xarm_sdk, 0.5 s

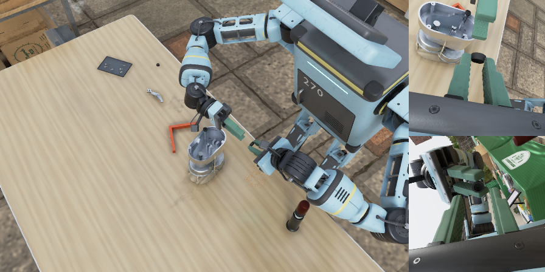R 437 -51 352, -17 98 -11, -24 -15 -96, 32. L 426 9 345, -4 -82 -57, -96 -13 24, 16. Base. Camera 926 408 1327, -33 -45 -83, -80 59 0
right.set_servo_cartesian([436.6, -51.2, 351.6, -96.4, 14.7, 7.9])
right.set_gripper_position(250)
left.set_servo_cartesian([425.7, 9.2, 345.2, 156.8, -52.0, -63.9])
left.set_gripper_position(126)
base.move(0.0, 0.0, 0.0)

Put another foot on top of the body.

right.set_servo_cartesian([435.5, -46.7, 351.0, -96.3, 14.8, 7.8])
left.set_servo_cartesian([426.5, 8.2, 346.3, 155.9, -51.6, -62.6])
left.set_gripper_position(2)
